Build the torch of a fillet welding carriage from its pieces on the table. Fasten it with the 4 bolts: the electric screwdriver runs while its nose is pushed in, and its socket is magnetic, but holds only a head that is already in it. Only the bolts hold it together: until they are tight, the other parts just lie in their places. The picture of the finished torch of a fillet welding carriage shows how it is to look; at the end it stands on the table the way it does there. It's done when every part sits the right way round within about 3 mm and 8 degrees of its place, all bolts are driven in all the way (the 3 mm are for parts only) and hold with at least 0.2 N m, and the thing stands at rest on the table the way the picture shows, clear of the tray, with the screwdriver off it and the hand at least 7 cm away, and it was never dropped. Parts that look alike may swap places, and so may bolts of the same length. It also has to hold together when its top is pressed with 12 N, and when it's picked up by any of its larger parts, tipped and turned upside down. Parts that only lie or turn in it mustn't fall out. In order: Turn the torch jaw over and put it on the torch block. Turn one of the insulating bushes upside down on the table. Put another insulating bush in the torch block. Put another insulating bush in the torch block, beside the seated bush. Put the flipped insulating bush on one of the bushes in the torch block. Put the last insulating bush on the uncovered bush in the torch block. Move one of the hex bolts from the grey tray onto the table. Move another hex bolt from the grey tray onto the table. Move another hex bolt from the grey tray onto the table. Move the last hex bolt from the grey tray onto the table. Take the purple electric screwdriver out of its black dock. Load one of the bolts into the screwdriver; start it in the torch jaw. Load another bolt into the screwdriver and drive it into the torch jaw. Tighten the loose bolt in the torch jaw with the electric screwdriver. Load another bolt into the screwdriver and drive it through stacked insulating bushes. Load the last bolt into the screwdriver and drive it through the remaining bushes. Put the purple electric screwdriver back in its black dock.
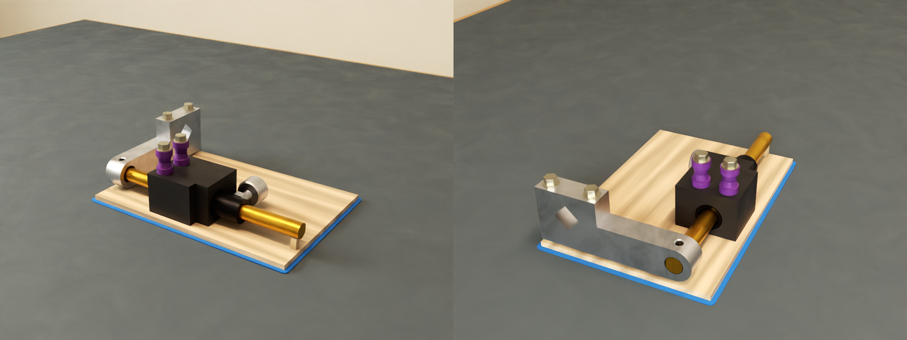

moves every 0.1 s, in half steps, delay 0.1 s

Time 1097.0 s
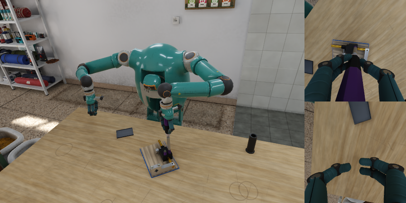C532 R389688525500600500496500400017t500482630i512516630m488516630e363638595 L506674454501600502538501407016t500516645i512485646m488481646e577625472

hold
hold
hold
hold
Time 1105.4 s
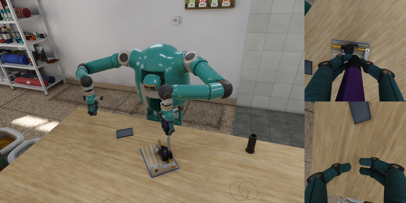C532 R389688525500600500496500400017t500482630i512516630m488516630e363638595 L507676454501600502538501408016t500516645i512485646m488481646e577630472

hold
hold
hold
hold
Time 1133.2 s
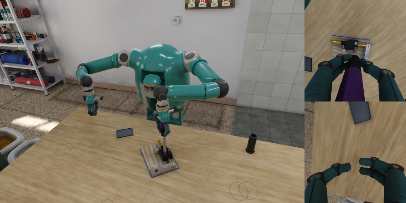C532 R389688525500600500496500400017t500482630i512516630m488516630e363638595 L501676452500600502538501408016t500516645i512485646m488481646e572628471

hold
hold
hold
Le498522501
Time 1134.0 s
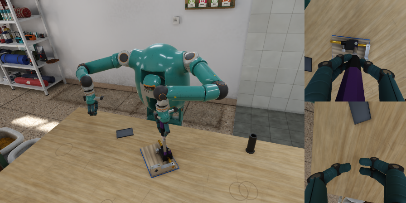C532 R389688525500600500496500400017t500482630i512516630m488516630e363638595 L501676452500600502538501408016t500516645i512485646m488481646e572630471

hold
hold
hold
hold
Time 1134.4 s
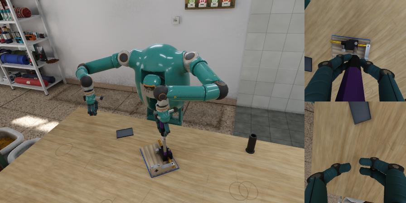C532 R389688525500600500496500400017t500482630i512516630m488516630e363638595 L501676452500600502538501408016t500516645i512485646m488481646e572630471

hold
hold
hold
hold
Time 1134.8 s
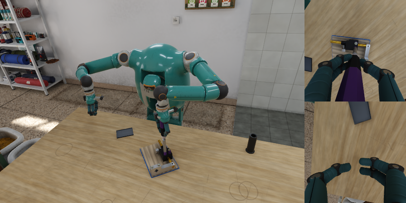C532 R389688525500600500496500400017t500482630i512516630m488516630e363638595 L501676452500600502538501408016t500516645i512485646m488481646e572630471

hold
hold
hold
hold
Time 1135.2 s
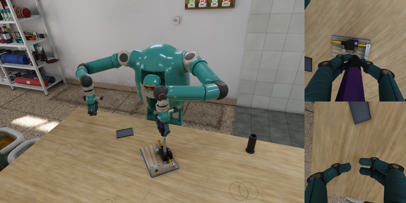C532 R389688525500600500496500400017t500482630i512516630m488516630e363638595 L501676452500600502538501408016t500516645i512485646m488481646e572630471

hold
hold
hold
hold
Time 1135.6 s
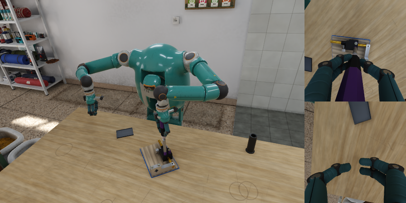C532 R389688525500600500496500400017t500482630i512516630m488516630e363638595 L501676452500600502538501408016t500516645i512485646m488481646e572630471

hold
hold
hold
hold
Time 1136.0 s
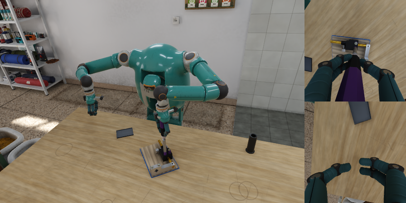C532 R389688525500600500496500400017t500482630i512516630m488516630e363638595 L501676452500600502538501408016t500516645i512485646m488481646e572630471

hold
hold
hold
hold
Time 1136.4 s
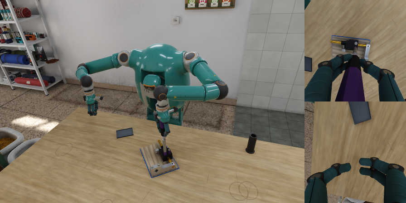C532 R389688525500600500496500400017t500482630i512516630m488516630e363638595 L501676452500600502538501408016t500516645i512485646m488481646e572630471

hold
hold
hold
hold
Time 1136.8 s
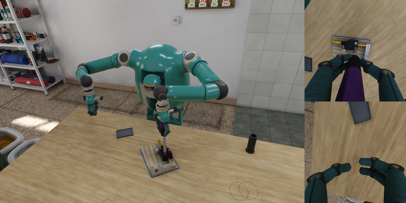C532 R389688525500600500496500400017t500482630i512516630m488516630e363638595 L501676452500600502538501408016t500516645i512485646m488481646e572630471

hold
hold
hold
hold
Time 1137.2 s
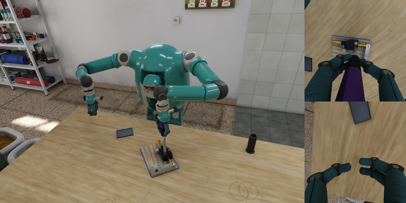C532 R389688525500600500496500400017t500482630i512516630m488516630e363638595 L501676452500600502538501408016t500516645i512485646m488481646e572630471

hold
hold
hold
hold
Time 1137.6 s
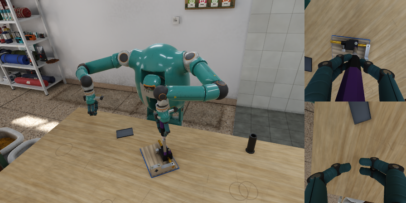C532 R389688525500600500496500400017t500482630i512516630m488516630e363638595 L501676452500600502538501408016t500516645i512485646m488481646e572630471

hold
hold
hold
hold
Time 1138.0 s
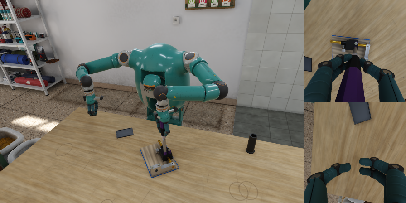C532 R389688525500600500496500400017t500482630i512516630m488516630e363638595 L501676452500600502538501408016t500516645i512485646m488481646e572630471

hold
hold
hold
hold
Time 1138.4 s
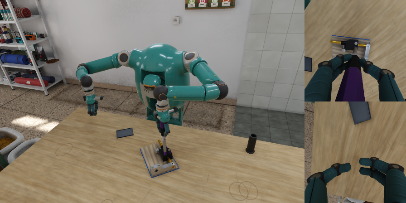C532 R389688525500600500496500400017t500482630i512516630m488516630e363638595 L501676452500600502538501408016t500516645i512485646m488481646e572630471

hold
hold
hold
hold
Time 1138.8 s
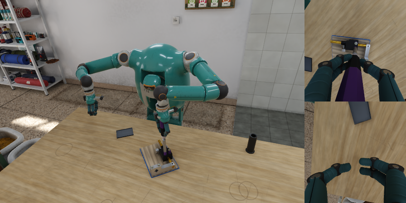C532 R389688525500600500496500400017t500482630i512516630m488516630e363638595 L501676452500600502538501408016t500516645i512485646m488481646e572630471

hold
hold
hold
hold
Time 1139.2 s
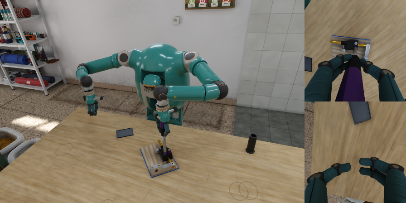C532 R389688525500600500496500400017t500482630i512516630m488516630e363638595 L501676452500600502538501408016t500516645i512485646m488481646e572630471

hold
hold
hold
hold
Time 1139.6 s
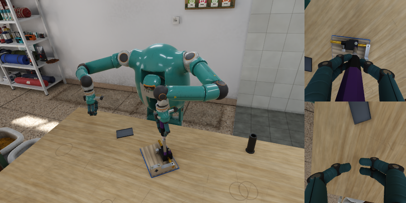C532 R389688525500600500496500400017t500482630i512516630m488516630e363638595 L501676452500600502538501408016t500516645i512485646m488481646e572630471

hold
hold
hold
hold
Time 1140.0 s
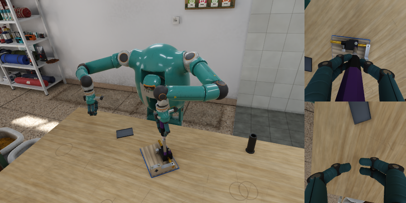C532 R389688525500600500496500400017t500482630i512516630m488516630e363638595 L501676452500600502538501408016t500516645i512485646m488481646e572630471

hold
hold
hold
hold
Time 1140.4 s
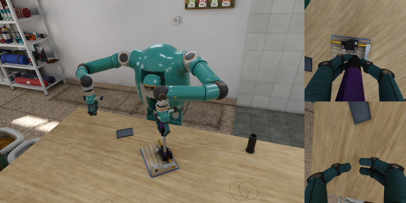C532 R389688525500600500496500400017t500482630i512516630m488516630e363638595 L501676452500600502538501408016t500516645i512485646m488481646e572630471

hold
hold
hold
hold
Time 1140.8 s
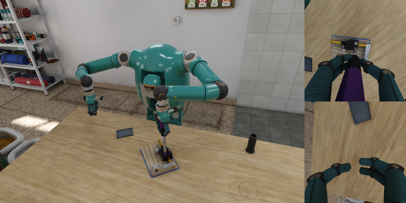C532 R389688525500600500496500400017t500482630i512516630m488516630e363638595 L501676452500600502538501408016t500516645i512485646m488481646e572630471

hold
hold
hold
hold
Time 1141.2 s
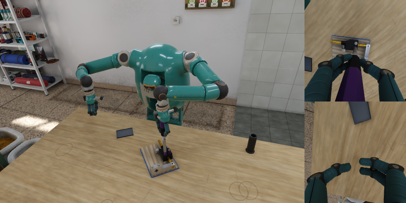C532 R389688525500600500496500400017t500482630i512516630m488516630e363638595 L501676452500600502538501408016t500516645i512485646m488481646e572630471

hold
hold
hold
hold
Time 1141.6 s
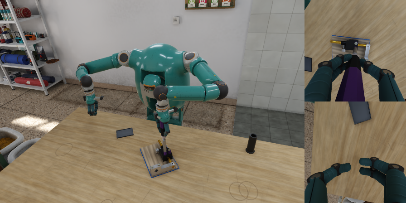C532 R389688525500600500496500400017t500482630i512516630m488516630e363638595 L501676452500600502538501408016t500516645i512485646m488481646e572630471

hold
hold
hold
hold
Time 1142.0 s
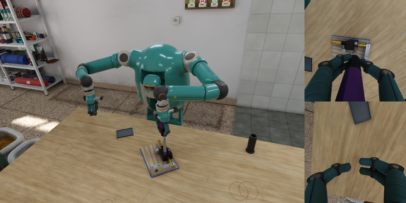C532 R389688525500600500496500400017t500482630i512516630m488516630e363638595 L501676452500600502538501408016t500516645i512485646m488481646e572630471

hold
hold
hold
hold
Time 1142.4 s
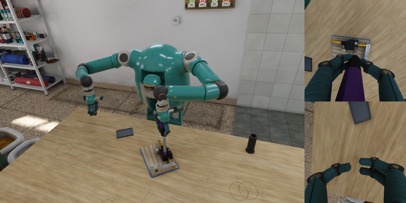C532 R389688525500600500496500400017t500482630i512516630m488516630e363638595 L501676452500600502538501408016t500516645i512485646m488481646e572630471

hold
hold
hold
hold
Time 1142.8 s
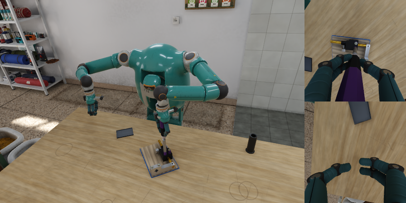C532 R389688525500600500496500400017t500482630i512516630m488516630e363638595 L501676452500600502538501408016t500516645i512485646m488481646e572630471

hold
hold
hold
hold
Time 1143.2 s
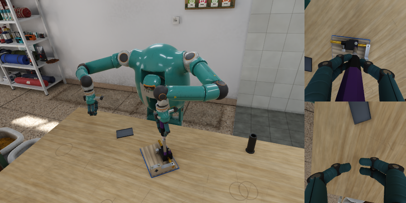C532 R389688525500600500496500400017t500482630i512516630m488516630e363638595 L501676452500600502538501408016t500516645i512485646m488481646e572630471

hold
hold
hold
hold
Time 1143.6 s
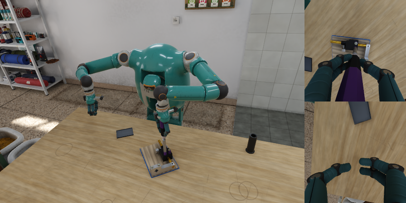C532 R389688525500600500496500400017t500482630i512516630m488516630e363638595 L501676452500600502538501408016t500516645i512485646m488481646e572630471

hold
hold
hold
hold
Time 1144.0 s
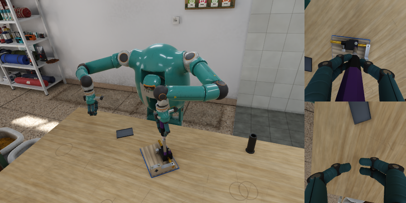C532 R389688525500600500496500400017t500482630i512516630m488516630e363638595 L501676452500600502538501408016t500516645i512485646m488481646e572630471

hold
hold
hold
hold
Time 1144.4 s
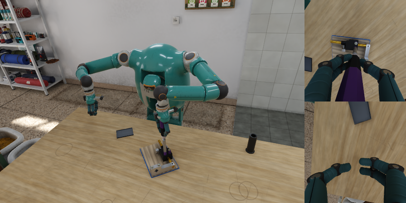C532 R389688525500600500496500400017t500482630i512516630m488516630e363638595 L501676452500600502538501408016t500516645i512485646m488481646e572630471

hold
hold
hold
hold
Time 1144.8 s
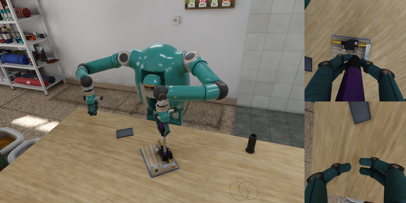C532 R389688525500600500496500400017t500482630i512516630m488516630e363638595 L501676452500600502538501408016t500516645i512485646m488481646e572630471

hold
hold
hold
hold
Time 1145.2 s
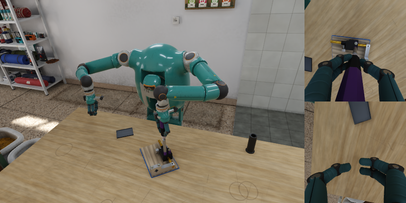C532 R389688525500600500496500400017t500482630i512516630m488516630e363638595 L501676452500600502538501408016t500516645i512485646m488481646e572630471

hold
hold
hold
hold
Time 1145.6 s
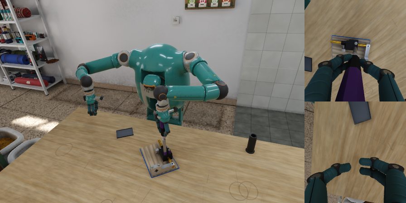C532 R389688525500600500496500400017t500482630i512516630m488516630e363638595 L501676452500600502538501408016t500516645i512485646m488481646e572630471

hold
hold
hold
hold
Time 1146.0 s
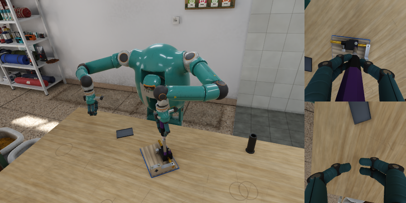C532 R389688525500600500496500400017t500482630i512516630m488516630e363638595 L501676452500600502538501408016t500516645i512485646m488481646e572630471

hold
hold
hold
hold
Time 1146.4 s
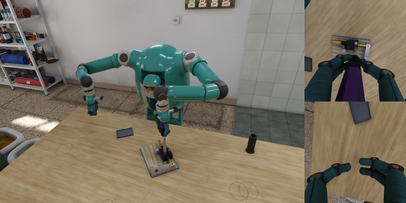C532 R389688525500600500496500400017t500482630i512516630m488516630e363638595 L501676452500600502538501408016t500516645i512485646m488481646e572630471

hold
hold
hold
hold
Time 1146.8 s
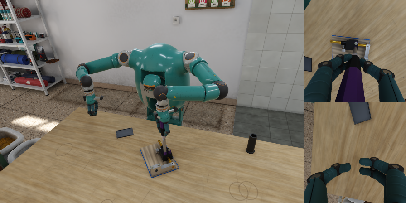C532 R389688525500600500496500400017t500482630i512516630m488516630e363638595 L501676452500600502538501408016t500516645i512485646m488481646e572630471

hold
hold
hold
hold
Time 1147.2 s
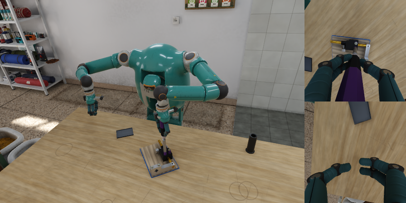C532 R389688525500600500496500400017t500482630i512516630m488516630e363638595 L501676452500600502538501408016t500516645i512485646m488481646e572630471

hold
hold
hold
L500496500
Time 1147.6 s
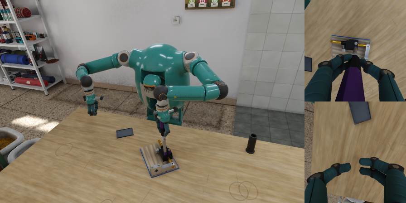C532 R389688525500600500496500400017t500482630i512516630m488516630e363638595 L501676452500600502538501408016t500516645i512485646m488481646e572630471

L502482499
L506472500m500526488e504474500
L513460501e514456503
L534470503500498500500
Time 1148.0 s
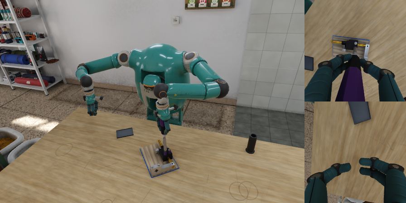C532 R389688525500600500496500400017t500482630i512516630m488516630e363638595 L502671452500600502538501408016t500516645i512485646m488481646e572628470

L555484503500496500500
L574488502502496499500
L586488504502494499500
L592488508500494500500
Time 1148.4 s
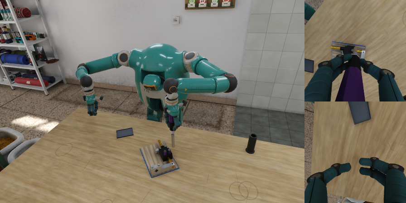C532 R389688525500600500496500400017t500482630i512516630m488516630e363638595 L515667453500600502541502409016t500516645i512485646m488481646e583623474

L595488510500494500500
L596490508502494499500
L596490506502494499500e574462558
L593490505500494500500
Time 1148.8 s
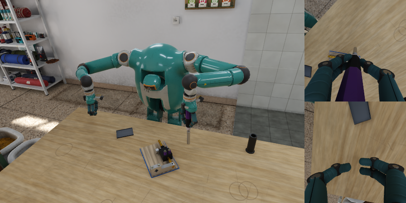C532 R389688525500600500496500400017t500482630i512516630m488516630e363638595 L536665454500600502545502411016t500516645i512485646m488481646e601618484

L592490508500494500500
L592490508502494499500
L591488506500494500500
L593488505499494498500
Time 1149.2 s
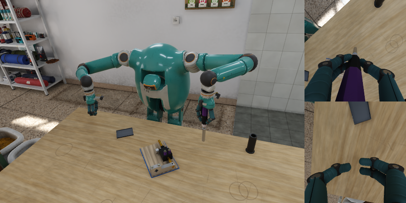C532 R389688525500600500496500400017t500482630i512516630m488516630e363638595 L557663456500600502549502413016t500516645i512485646m488481646e615609498

L593486505501494497500
L593484505502494499500
L594486507500494500500
L596486508
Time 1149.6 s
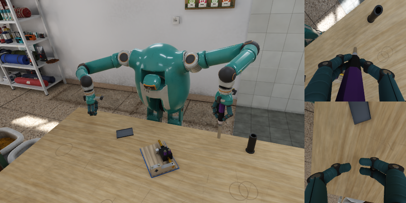C532 R389688525500600500496500400017t500482630i512516630m488516630e363638595 L577660457500600503553502415016t500516645i512485646m488481646e621597514

L596486508500496500500
L594488507500494500500
L596490506499492498500
L594490507499494498500
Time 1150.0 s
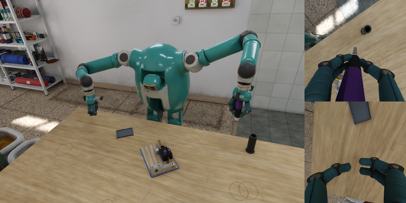C532 R389688525500600500496500400017t500482630i512516630m488516630e363638595 L598658459499600502556502417016t500516645i512485646m488481646e622587526

L592490508500494500500e502492525
L582492505
L567494505500496500500
L547502504499496498500
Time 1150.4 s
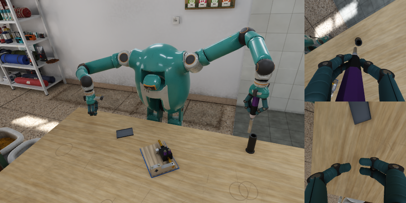C532 R390688525500600500496500400017t500482630i512516630m488516630e363639595 L617656460499600502559502420016t500516645i512485646m488481646e622584532

L526512505
L512516502
L503514501
L500510500
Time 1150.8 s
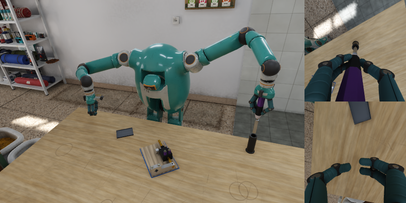C532 R389688525500600500496500400017t500482630i512516630m488516630e363638595 L623659461500600502560502420016t500516645i512485646m488481646e622584533

hold
hold
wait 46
L500502500
L501508502501500502500
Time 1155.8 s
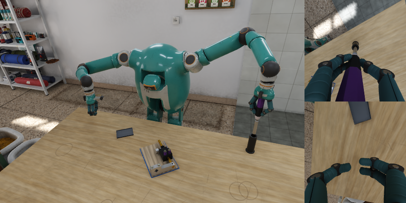C532 R389688525500600500496500400017t500482630i512516630m488516630e363638595 L623660461500600502560502420016t500516645i512485646m488481646e622584532

L501518502
L502526499
L502534499
L502538499
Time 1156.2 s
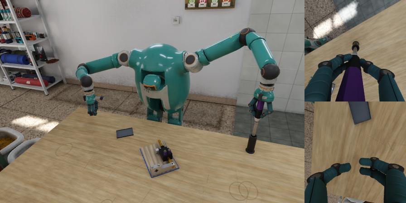C532 R389688525500600500496500400017t500482630i512516630m488516630e363638595 L623664461499600502560503420016t500516645i512485646m488481646e623585531

L500540500
L498540501
L499538503
L501538502
